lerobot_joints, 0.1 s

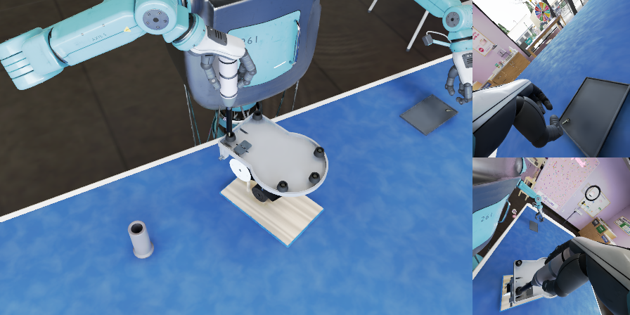R joints 101 72 -58 133 120 -74 -3, 334 -189 362, -2 6 -100, 35 94 5, 27, tips 8 27 124, 24 68 125, 6 71 125. L joints -33 54 35 107 74 -46 -19, 372 507 52, 8 -2 -100, -99 15 -8, 6, tips 18 -32 107, 18 -62 108, 6 -43 74. Torso joints 271. Base. Camera 963 -477 980, -56 28 -78, 44 90 0
{"right_j1.pos": 101.0, "right_j2.pos": 72.5, "right_j3.pos": -58.1, "right_j4.pos": 132.8, "right_j5.pos": 119.6, "right_j6.pos": -74.1, "right_j7.pos": -2.8, "right_grip.pos": 28, "right_thumb_x.pos": 7.6, "right_thumb_y.pos": 27.3, "right_thumb_z.pos": 123.6, "right_index_x.pos": 24.1, "right_index_y.pos": 68.2, "right_index_z.pos": 125.3, "right_middle_x.pos": 6.0, "right_middle_y.pos": 70.5, "right_middle_z.pos": 125.4, "left_j1.pos": -33.3, "left_j2.pos": 53.9, "left_j3.pos": 35.0, "left_j4.pos": 107.5, "left_j5.pos": 74.0, "left_j6.pos": -46.1, "left_j7.pos": -18.5, "left_grip.pos": 6, "left_thumb_x.pos": 18.1, "left_thumb_y.pos": -31.7, "left_thumb_z.pos": 106.8, "left_index_x.pos": 18.0, "left_index_y.pos": -62.1, "left_index_z.pos": 108.1, "left_middle_x.pos": 6.2, "left_middle_y.pos": -43.4, "left_middle_z.pos": 73.9, "t1.pos": 270.7, "forward.pos": 0.0, "left.pos": 0.0, "turn_left.pos": 0.0}

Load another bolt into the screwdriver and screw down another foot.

{"right_j1.pos": 101.1, "right_j2.pos": 72.4, "right_j3.pos": -58.1, "right_j4.pos": 132.8, "right_j5.pos": 119.7, "right_j6.pos": -74.2, "right_j7.pos": -2.7, "right_grip.pos": 12, "right_thumb_x.pos": 10.6, "right_thumb_y.pos": 43.7, "right_thumb_z.pos": 119.5, "right_index_x.pos": 22.8, "right_index_y.pos": 60.9, "right_index_z.pos": 123.2, "right_middle_x.pos": 5.9, "right_middle_y.pos": 61.7, "right_middle_z.pos": 122.5, "left_j1.pos": -33.3, "left_j2.pos": 53.9, "left_j3.pos": 35.0, "left_j4.pos": 107.5, "left_j5.pos": 74.0, "left_j6.pos": -46.1, "left_j7.pos": -18.5, "left_grip.pos": 6, "left_thumb_x.pos": 18.1, "left_thumb_y.pos": -31.5, "left_thumb_z.pos": 106.9, "left_index_x.pos": 17.9, "left_index_y.pos": -62.1, "left_index_z.pos": 108.0, "left_middle_x.pos": 6.1, "left_middle_y.pos": -43.5, "left_middle_z.pos": 74.0, "t1.pos": 270.8, "forward.pos": 0.0, "left.pos": 0.0, "turn_left.pos": 0.0}
